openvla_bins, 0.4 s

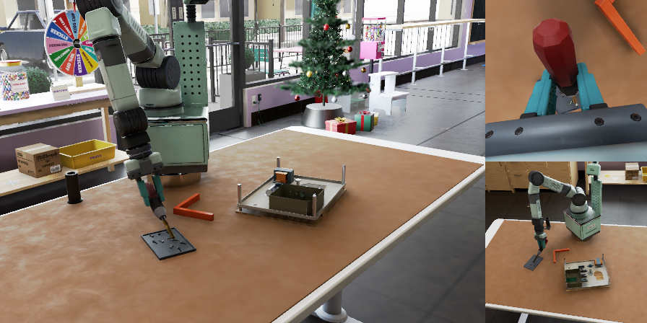R -245 104 1342, 25 95 16, 89 -29 34, 31. Camera 572, -2 -95 -30

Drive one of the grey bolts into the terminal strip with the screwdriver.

127 129 127 126 125 129 0
